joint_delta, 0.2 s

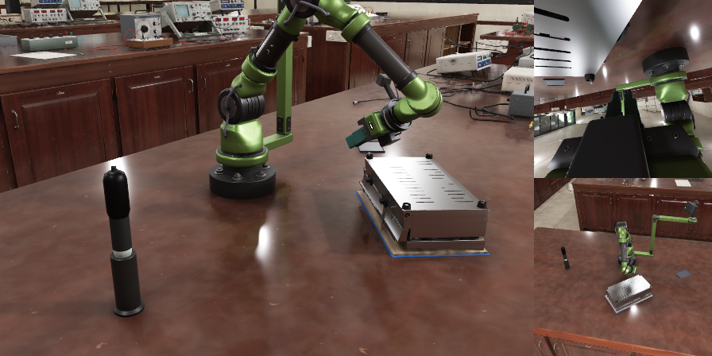R joints 5 33 16 101 -27 120 -18, 257 104 148, -79 21 -58, -26 -97 0, 10. Camera 789 -906 479, -58 74 -35, 79 62 0

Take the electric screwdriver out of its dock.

R513475489521507480504540
